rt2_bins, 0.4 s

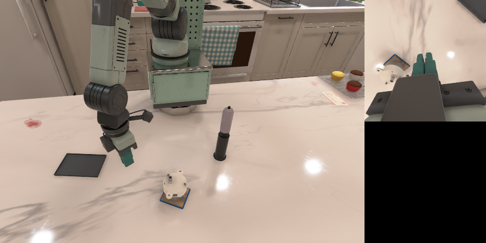R 416 -224 107, 0 7 -100, -88 -48 -4, 6. Camera 847 -150 596, -76 16 -63, 19 98 2

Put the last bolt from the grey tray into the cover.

0 151 156 131 171 151 99 255
